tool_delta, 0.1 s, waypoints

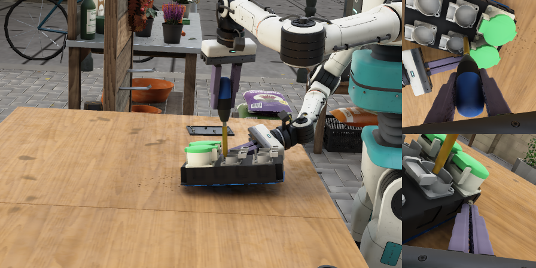R 83 564 1722, -90 28 -34, -41 -27 87, 3. L 78 391 1670, -3 97 23, -94 5 -35, 36. Base. Camera 1363, 2 27 96, 100 -6 0

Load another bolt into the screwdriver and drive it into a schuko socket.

R511491500501501494497 L511500500502487499465 B500500500
